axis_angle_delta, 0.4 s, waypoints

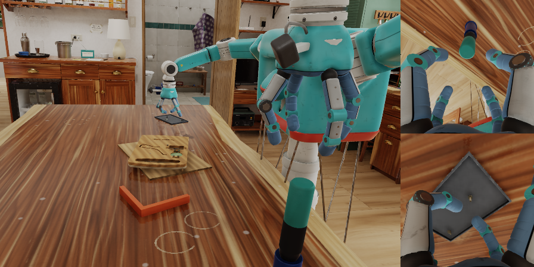R 440 -549 789, 1 0 -100, -84 -55 -1, 22, tips 0 -17 111, 96 0 108, 0 18 111, -96 0 109. L 296 598 1055, -9 -3 -100, 100 3 -9, 69, tips 0 42 123, 42 0 123, 0 -41 123, -41 0 123. Base. Camera 477 953 1166, -12 -95 -30, -99 12 5

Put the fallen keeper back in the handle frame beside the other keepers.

right position: -0.6 0.0 0.9; rotation: -0.59 0.17 0.79 0.5; gripper: 2.2; thumb: 0.0 0.0 0.0; index: 0.0 0.0 0.0; middle: 0.0 0.0 0.0; ring: 0.0 0.0 0.0
left position: 0.1 0.0 0.1; rotation: -0.68 -0.73 0.03 0.2; gripper: 6.9; thumb: 0.0 0.0 0.0; index: 0.0 0.0 0.0; middle: 0.0 -0.1 0.0; ring: 0.0 0.0 0.0
base: 0.0 0.0 0.0
